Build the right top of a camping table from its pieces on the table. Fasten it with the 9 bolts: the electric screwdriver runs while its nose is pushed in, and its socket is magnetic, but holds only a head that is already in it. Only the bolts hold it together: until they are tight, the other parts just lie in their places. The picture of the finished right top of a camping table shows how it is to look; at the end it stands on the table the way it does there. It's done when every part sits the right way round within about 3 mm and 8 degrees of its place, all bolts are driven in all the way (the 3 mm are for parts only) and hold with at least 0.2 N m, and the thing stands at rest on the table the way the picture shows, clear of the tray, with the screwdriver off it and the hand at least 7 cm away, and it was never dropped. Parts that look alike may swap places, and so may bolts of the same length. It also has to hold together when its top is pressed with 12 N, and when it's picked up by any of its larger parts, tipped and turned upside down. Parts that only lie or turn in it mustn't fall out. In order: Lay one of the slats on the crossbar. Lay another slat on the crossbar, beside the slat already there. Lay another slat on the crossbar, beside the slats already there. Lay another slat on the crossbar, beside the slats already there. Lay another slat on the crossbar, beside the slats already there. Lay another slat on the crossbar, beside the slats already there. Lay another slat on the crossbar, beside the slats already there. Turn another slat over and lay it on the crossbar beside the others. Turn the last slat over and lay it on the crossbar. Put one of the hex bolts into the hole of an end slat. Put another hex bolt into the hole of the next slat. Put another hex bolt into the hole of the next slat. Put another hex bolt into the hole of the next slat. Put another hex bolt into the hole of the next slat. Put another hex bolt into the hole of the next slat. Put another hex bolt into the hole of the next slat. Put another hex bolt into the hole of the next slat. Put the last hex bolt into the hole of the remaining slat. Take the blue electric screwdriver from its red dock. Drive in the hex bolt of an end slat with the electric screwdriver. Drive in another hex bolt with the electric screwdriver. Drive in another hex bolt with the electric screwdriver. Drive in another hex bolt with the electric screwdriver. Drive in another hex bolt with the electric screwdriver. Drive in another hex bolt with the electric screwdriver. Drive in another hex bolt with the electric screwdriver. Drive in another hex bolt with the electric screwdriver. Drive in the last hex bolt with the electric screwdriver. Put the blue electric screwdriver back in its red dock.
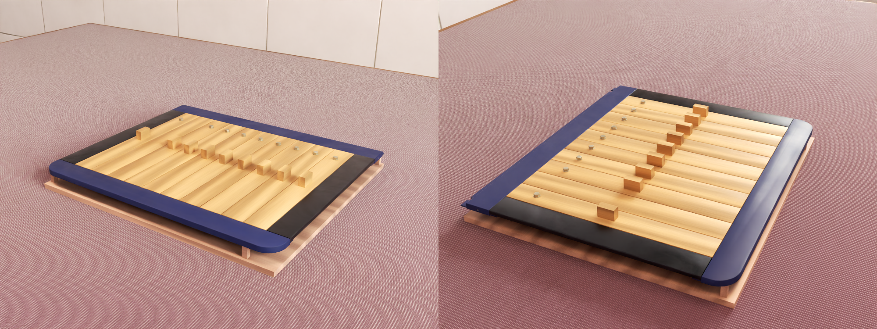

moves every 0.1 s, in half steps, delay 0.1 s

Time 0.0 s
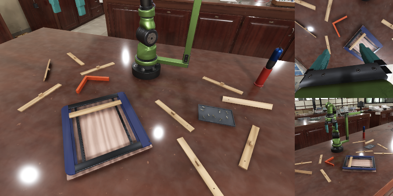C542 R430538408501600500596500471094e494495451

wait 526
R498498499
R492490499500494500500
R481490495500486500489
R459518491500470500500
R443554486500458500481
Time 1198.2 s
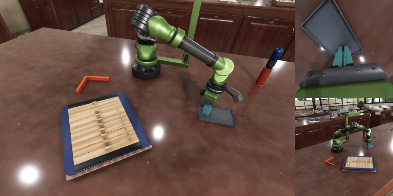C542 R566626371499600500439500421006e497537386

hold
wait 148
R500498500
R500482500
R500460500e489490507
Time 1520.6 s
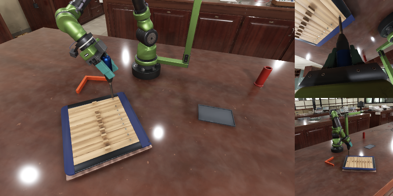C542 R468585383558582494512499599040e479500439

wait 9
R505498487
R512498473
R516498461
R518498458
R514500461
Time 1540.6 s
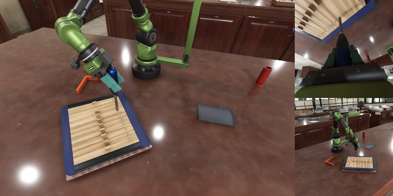C542 R476587365557582495509500600040e476504429

R504502501
R504498501
R502498501
R500498500
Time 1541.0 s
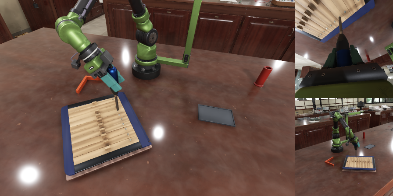C542 R476586365557582495509499600040e476504429

hold
hold
R500502500
R499504502
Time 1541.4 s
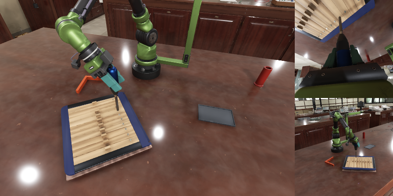C542 R476586365557582495509500600040e476504429

R499504502
R500506500
R500508500
R500508500
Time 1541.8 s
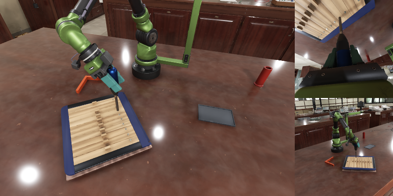C542 R476587365557582495509500600040e476504429

R500508500
R500508500
hold
R502506501
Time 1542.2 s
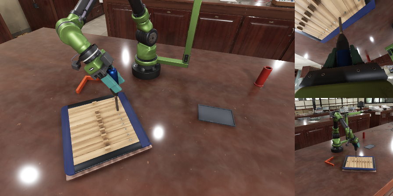C542 R476587365557582495509499600040e476504429

hold
hold
R500506500
R500508500
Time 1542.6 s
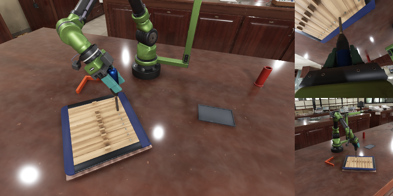C542 R476587365557582495509500600040e476504429

hold
hold
R502506501
hold
